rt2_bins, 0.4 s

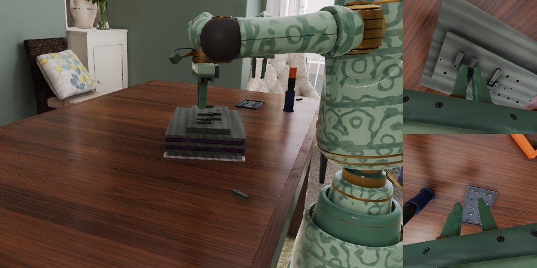R 437 -363 150, 0 1 -100, 91 41 0, 28. L 476 179 137, -1 1 -100, 53 -85 -2, 11. Base. Camera 99 1163 391, 34 -89 -31, -93 -37 4

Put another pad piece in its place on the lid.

0 112 57 124 128 127 67 191 152 72 128 129 127 97 255 128 128 128
